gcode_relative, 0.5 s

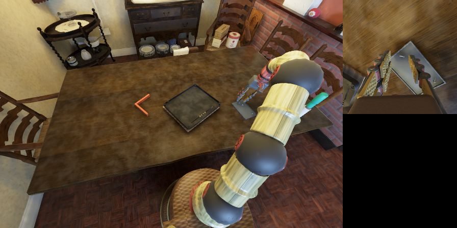R 553 -446 812, 10 18 -98, -49 -85 -20, 40. Base. Camera 47 170 1528, 56 -13 -82, -22 -97 0

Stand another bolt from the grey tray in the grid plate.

G91 G1 X-4.8 Y-1.4 Z-2.2 A-4.4 B-1.1 C18.5 S12.1
